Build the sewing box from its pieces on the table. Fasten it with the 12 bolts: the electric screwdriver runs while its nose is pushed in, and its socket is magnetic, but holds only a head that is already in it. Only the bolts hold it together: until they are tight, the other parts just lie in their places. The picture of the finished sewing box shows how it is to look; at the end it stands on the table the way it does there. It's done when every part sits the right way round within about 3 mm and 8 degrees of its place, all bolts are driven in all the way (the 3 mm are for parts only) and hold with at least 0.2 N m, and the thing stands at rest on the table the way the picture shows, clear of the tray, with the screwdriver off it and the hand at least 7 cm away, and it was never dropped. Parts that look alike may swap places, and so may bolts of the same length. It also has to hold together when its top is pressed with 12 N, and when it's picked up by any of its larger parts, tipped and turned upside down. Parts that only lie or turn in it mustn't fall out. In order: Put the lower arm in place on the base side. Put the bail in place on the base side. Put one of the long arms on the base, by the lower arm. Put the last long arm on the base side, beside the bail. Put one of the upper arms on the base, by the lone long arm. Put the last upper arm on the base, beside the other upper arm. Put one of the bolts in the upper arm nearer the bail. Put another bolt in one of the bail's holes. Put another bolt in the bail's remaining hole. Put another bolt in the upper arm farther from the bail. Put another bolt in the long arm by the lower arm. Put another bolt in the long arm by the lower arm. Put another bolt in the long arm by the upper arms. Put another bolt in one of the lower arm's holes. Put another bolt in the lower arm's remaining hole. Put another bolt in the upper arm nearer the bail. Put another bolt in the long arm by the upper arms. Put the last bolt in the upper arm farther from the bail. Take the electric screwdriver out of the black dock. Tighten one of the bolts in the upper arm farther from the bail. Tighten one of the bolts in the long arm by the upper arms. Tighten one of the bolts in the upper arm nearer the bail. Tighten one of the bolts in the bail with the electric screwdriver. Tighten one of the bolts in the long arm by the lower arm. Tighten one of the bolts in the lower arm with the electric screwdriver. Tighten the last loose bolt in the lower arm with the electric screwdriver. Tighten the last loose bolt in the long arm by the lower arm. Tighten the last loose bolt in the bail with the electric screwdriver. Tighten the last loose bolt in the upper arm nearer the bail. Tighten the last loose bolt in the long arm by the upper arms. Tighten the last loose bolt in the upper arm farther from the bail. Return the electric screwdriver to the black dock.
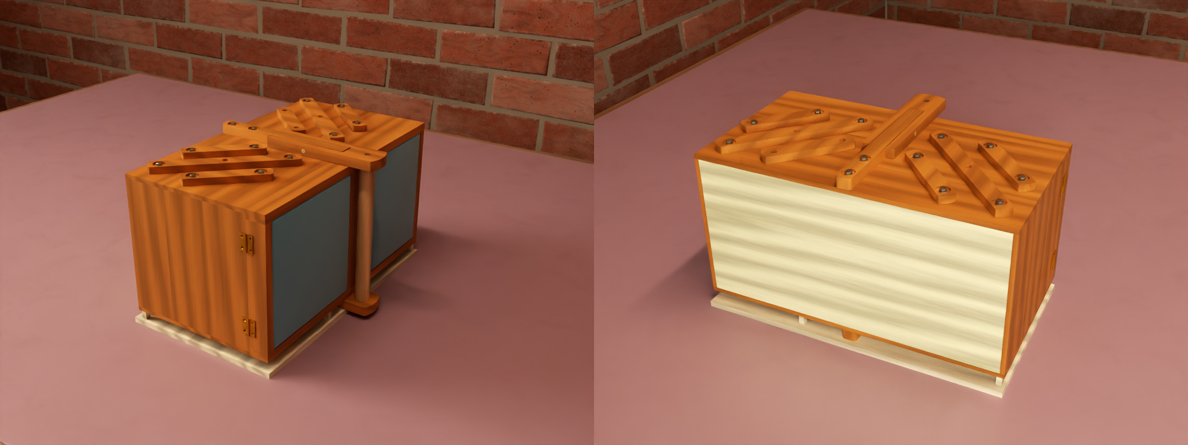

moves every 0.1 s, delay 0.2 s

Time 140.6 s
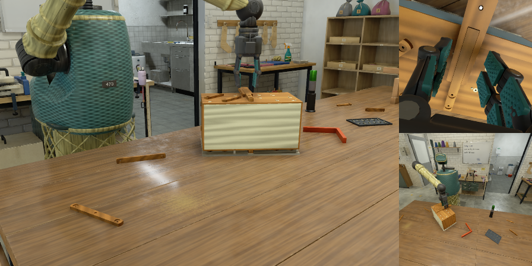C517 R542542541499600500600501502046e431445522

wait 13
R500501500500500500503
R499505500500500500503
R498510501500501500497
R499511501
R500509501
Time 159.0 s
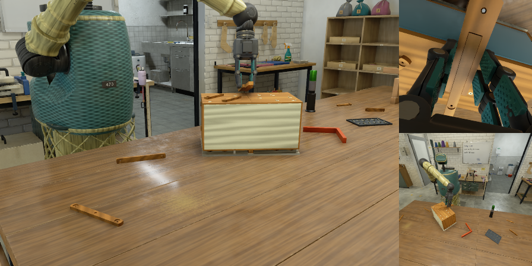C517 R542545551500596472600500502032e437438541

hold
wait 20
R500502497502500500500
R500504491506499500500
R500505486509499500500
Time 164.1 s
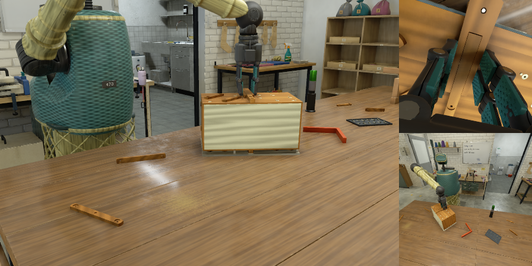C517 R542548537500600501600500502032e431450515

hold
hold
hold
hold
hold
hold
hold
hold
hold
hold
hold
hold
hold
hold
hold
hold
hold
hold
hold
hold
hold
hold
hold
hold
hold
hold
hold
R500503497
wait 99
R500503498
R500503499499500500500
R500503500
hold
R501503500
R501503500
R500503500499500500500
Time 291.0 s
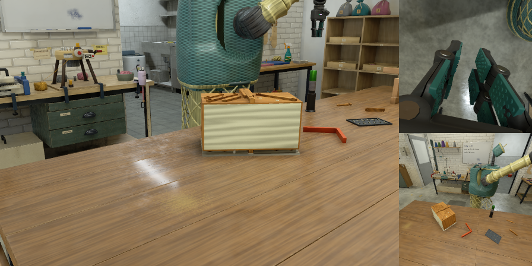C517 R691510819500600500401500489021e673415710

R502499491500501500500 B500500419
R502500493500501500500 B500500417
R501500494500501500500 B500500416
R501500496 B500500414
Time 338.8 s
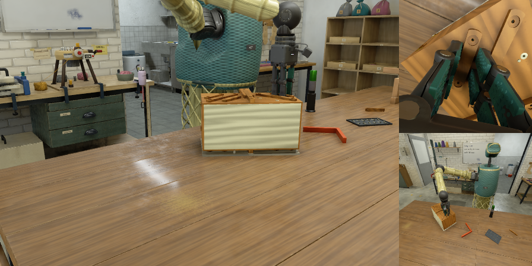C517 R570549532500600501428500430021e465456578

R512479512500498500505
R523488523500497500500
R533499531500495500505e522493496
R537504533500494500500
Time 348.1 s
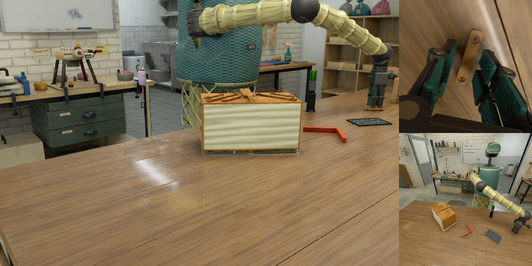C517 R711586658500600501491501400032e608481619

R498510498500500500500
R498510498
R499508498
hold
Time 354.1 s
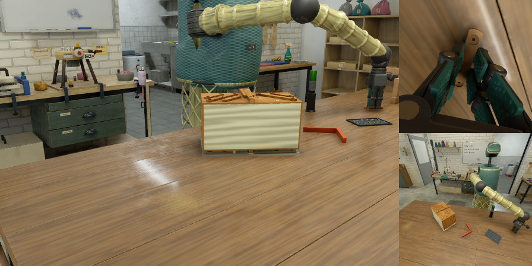C517 R710587657500600500491500400015e608481619

R470484478499514494500e470472473
R467485476499516494500
R467485476499516494500
R467483476498516494500e469466482
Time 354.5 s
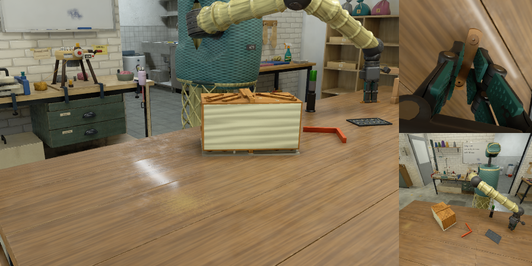C517 R700579650508600498473500404015e598469610

R468482478497516494500
R469480478497516495500e472466490
R469480478496517495500
R469481477496517495500e473467496
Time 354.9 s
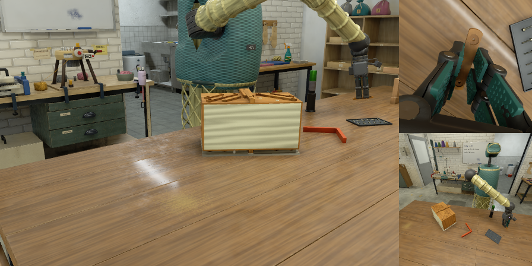C517 R686572640516598491451500413015e585455602

R467483476495516495500
R466484476495516496500e474471498
R467483477495516496500
R467483477495516496500e476473502
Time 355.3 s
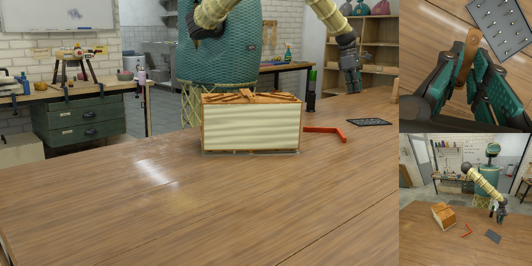C517 R672564630521596480431500427015e573440600

R466483477494517496500e477475503
R466484477494517497500
R467483478494517497500e480477505
R467482478493517498500
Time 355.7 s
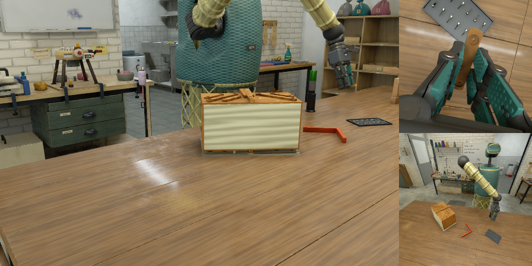C517 R657557620521592468416501446015e561428600

R468483478493516498500e484480506
R471485479493515499500
R475487481494514499500e488487505
R481489485495511500500
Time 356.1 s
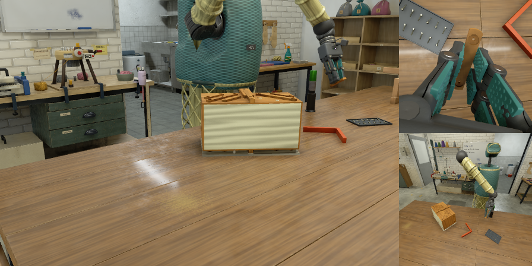C517 R643549610516588455405501468015e553418602

R487493490497508500500
R493495493498505500500
R496498496498503501500
hold
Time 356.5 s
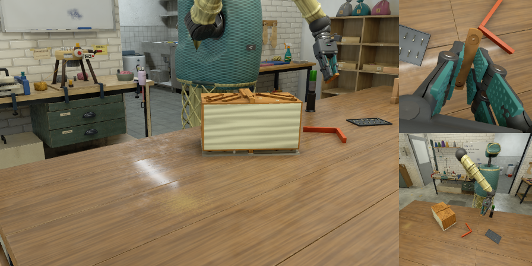C517 R635545604510585448402501482015e548414604

R500500500
hold
hold
hold
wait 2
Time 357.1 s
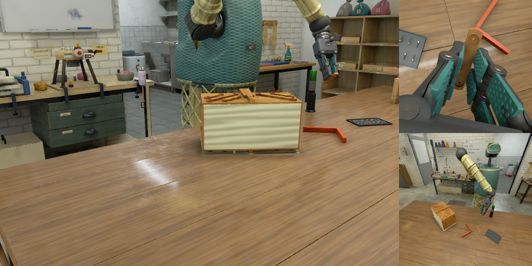C517 R635545604508584447401499484015e548413605

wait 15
R497499497501499500500
R489499488503498500500e478502488
R479498477504496500500
R470499468506494501500e449505478
R466498465507492501500
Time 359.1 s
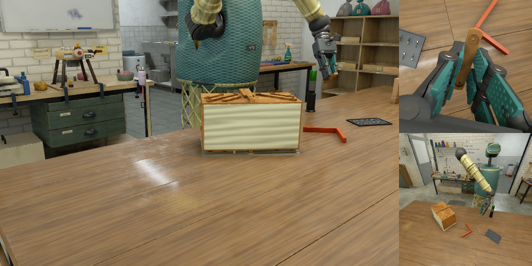C517 R633545602509585448402499482015e545413603

R464498464507492502500e439508479
R464497464507492502500
R465497463507493503500e442511486
R466496462507492503500
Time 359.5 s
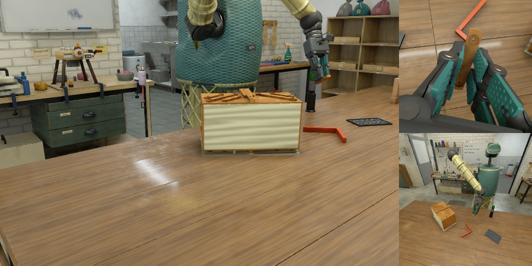C517 R619544587512590458404500472015e521416594

R466496463506492503500e447515490
R466496464506493503500
R465497463506493503500e453519493
R464497463507492504500
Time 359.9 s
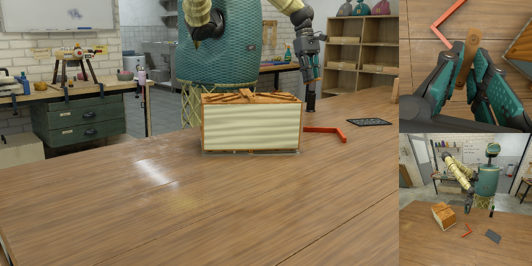C517 R604543571513594469408500461015e497421589

R463498463507492504500e458522496
R463498462506492504500
R464498461505492504500
R465497461506492505500e474519497
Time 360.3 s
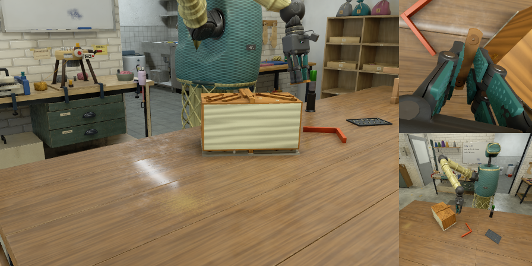C517 R589542555512597481413501450015e477430586

R467498462506492505500
R468498463505492505500
R469499465505492505500e490514497
R471499469505493505500
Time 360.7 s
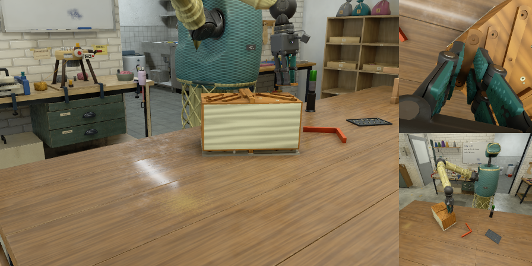C517 R573541538508599491420501440015e465438585

R474501473504494505500
R481504479503495504500
R490509487
R496511495
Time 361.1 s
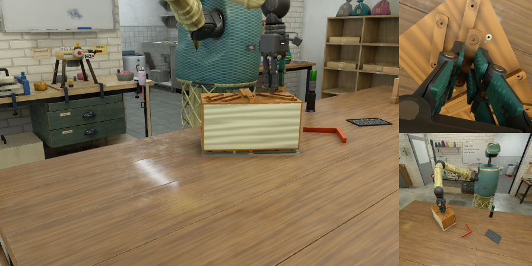C517 R560541524502600499427501432015e462443584

R499509499
R500505501
hold
hold
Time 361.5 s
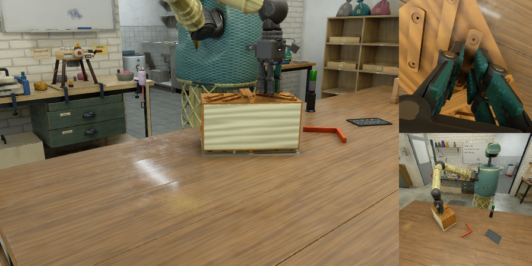C517 R557545521500600501428501430015e463446583

hold
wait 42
R500501501
R500503501
R500505500
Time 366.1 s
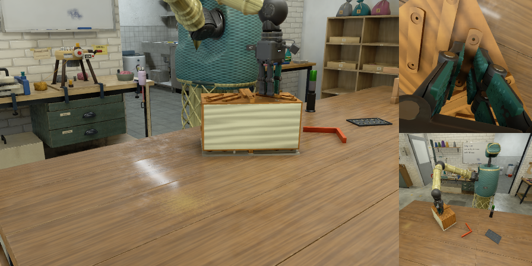C517 R557545521500600500428500430015e463446582

R500506500
R500505500
R501503500e500504498
R501503500500500501500
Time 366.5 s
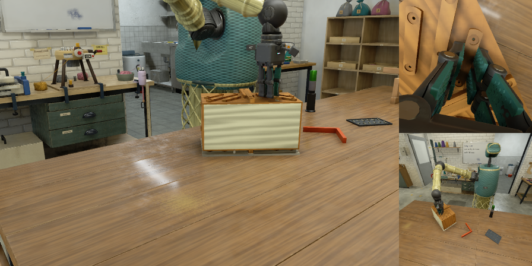C517 R557548521500600501428500430015e463446582

R500504501
hold
R500500500500500500500
hold
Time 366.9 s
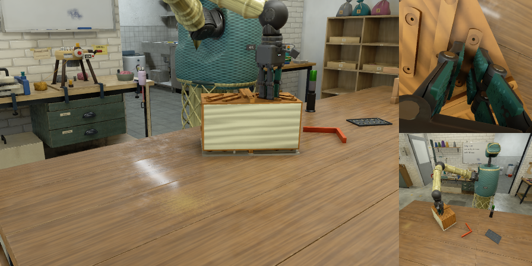C517 R557548521500600500428500430015e464447582

hold
hold
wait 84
R500500500500500500514
R500500500500500500507
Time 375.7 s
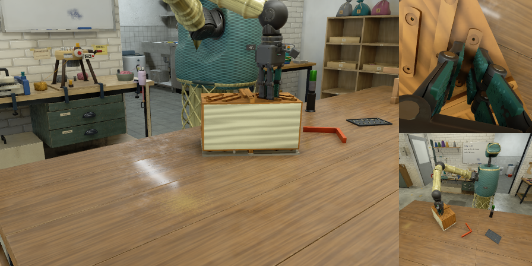C517 R557548521500600500428500430015e463447582

R500499500
R501489502500501500500
R503478504500503500504
R509479507500510500500
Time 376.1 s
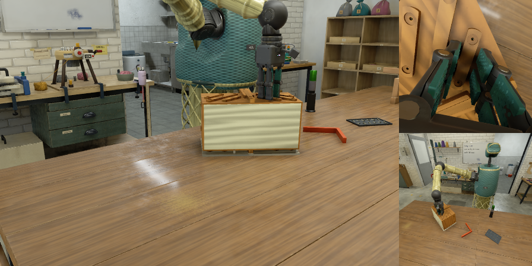C517 R557548520500600501428500430021e463447582

R517488510499518500500
R523496512499524500503
R526498515499527499506e518487500
R527498518498528499500
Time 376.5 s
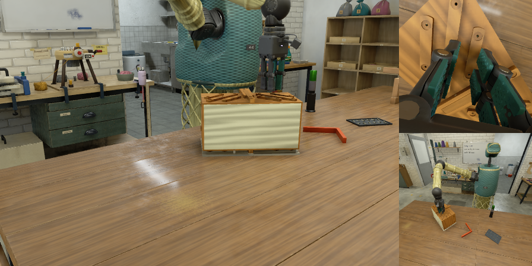C517 R561542523500600500419500442025e465442583

R526498519498528500503
R527498519498528500500e524484502
R527499520499528499503
R526499520499528499500
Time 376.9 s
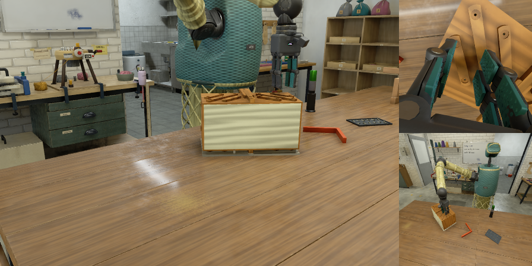C517 R572541530500600498402500479035e474435584

R525499520498528500500
R526500520498528501500
R527502520499528501500
R526504521499528500500e535486506
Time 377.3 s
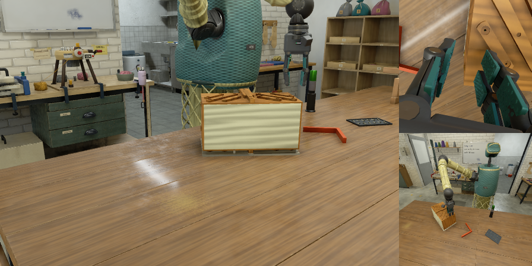C517 R583541538499600495402500520038e486428585

R526506522498528500505
R526507523498528501500
R528507523499527501500
R526507521499525501497e536493508
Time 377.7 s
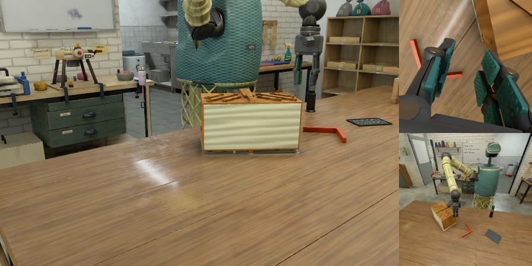C517 R594543547496600494419500559038e502420589

R521507518500522501500
R515505514500517500500
R511503510500512500500
R510502509500510500500
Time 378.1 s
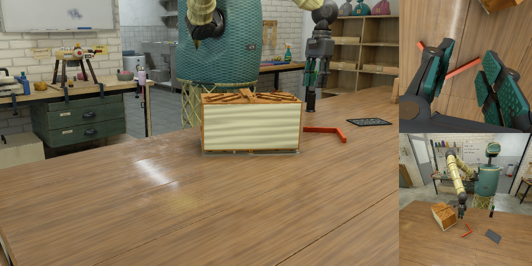C517 R605546556491600495446499584040e519417592

R512503509500511501500
R517505513500516501500
R524506518499522501500
R528509523499526501500
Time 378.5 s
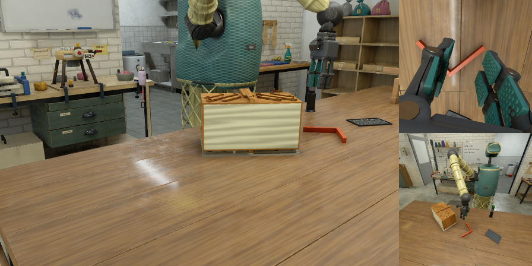C517 R609547560490599497462499593040e527415595

R531512525500527502500e541503513
R532513525500527502500
R534513525500528501500
R533513525500528501500
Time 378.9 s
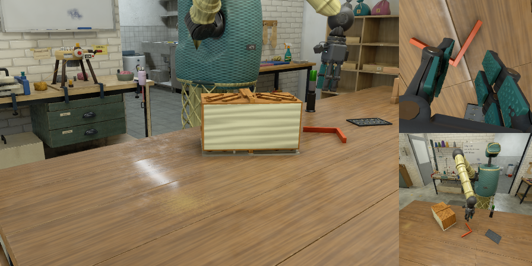C517 R621551569487599500498500600040e543415600

R531514524501527501500
R531517523501527501500e533513510
R532518523501528501500
R534518523501528501500
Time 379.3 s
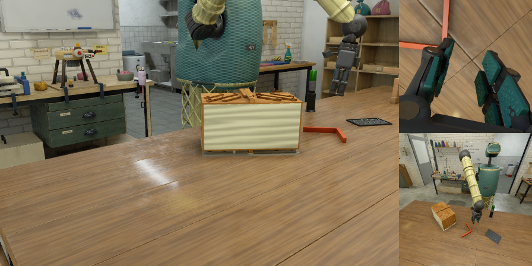C517 R635557580486599506538500592040e560418607

R535519522501528501500
R535520520501528501500
R535522520501528500500
R535521520501527500500
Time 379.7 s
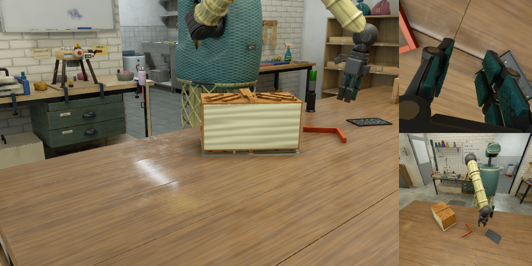C517 R649565589488598513573500568040e575425612

R535520520501526500500e524520509
R530519517501523500500
R523520513501519499500
R513519507501511499500
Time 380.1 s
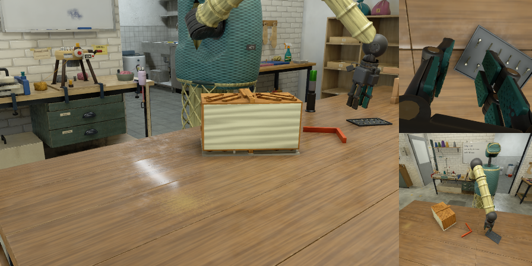C517 R665574598493598519594501534040e588434618

R504517504500505499500
R500512501
R500507501
R500503500
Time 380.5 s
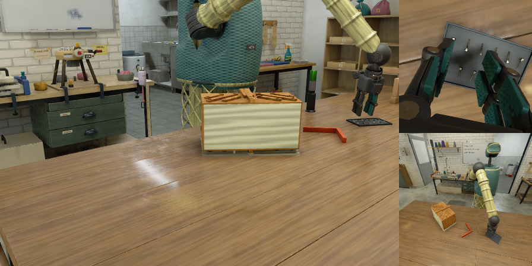C517 R671582602496598521599500515040e594440619

hold
hold
hold
hold
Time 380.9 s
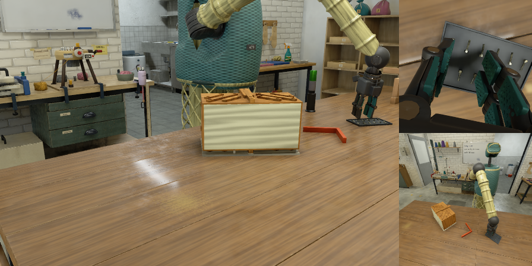C517 R671585602497598521599500515040e594442619

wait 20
R500500501500499500482
R500502501
R499505501500498500500
R499506501500497500500
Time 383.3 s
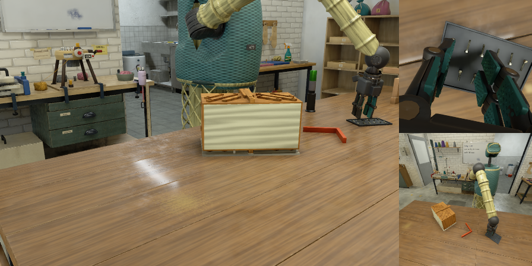C517 R671585602497598521599500516028e594441619

R499506501500497500489
R500506501500497500500
R500506501500497500500
R500505501
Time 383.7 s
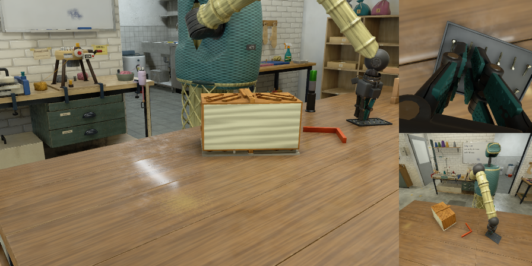C517 R671587602496598521598500520011e595443618

R499504500500499500500
R498504500
R499503500
R500503500
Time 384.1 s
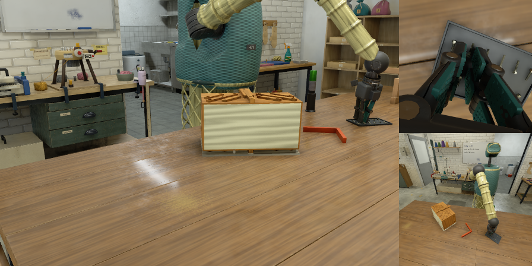C517 R671589602496598521597500522011e596445618

hold
hold
hold
R500500500
hold
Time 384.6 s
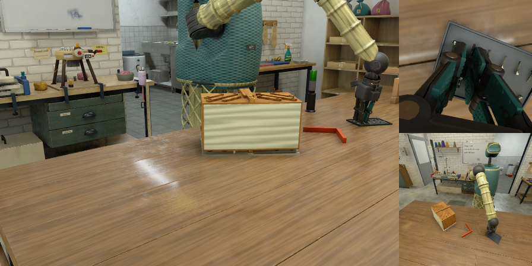C517 R670590602495598520598500522011e596445618

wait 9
R500500500500500500494
R500500500500500500494
R500500500500500500493
hold
